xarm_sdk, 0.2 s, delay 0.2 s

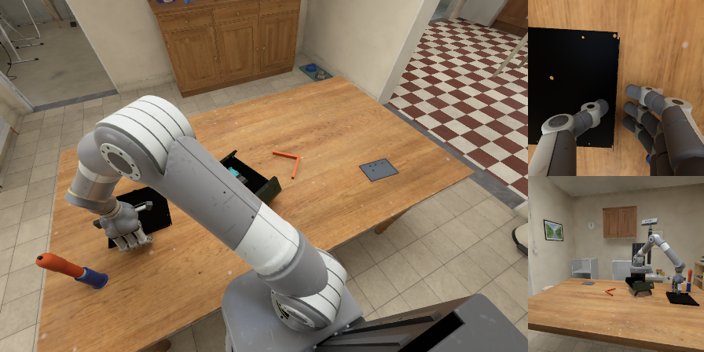R 490 398 24, 1 0 -100, -100 1 -1, 25, tips 0 -25 175, 30 24 178, 0 23 178, -30 23 178. Base. Camera 8 125 775, 56 -26 -79, -42 -91 0
arm.set_servo_cartesian([489.7, 398.4, 24.0, -179.6, 0.0, -90.4])
arm.set_gripper_position(137)
arm.move_thumb(0.0, -24.6, 175.4)
arm.move_index(30.3, 23.6, 177.8)
arm.move_middle(0.0, 23.3, 177.7)
arm.move_ring(-30.3, 23.3, 177.7)
base.move(0.0, 0.0, 0.0)

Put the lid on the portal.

arm.set_servo_cartesian([489.4, 398.5, 21.8, -179.9, 0.0, -90.3])
arm.set_gripper_position(70)
arm.move_thumb(0.0, -18.9, 175.4)
arm.move_index(30.3, 16.6, 177.8)
arm.move_middle(0.0, 16.3, 177.8)
arm.move_ring(-30.3, 16.3, 177.8)
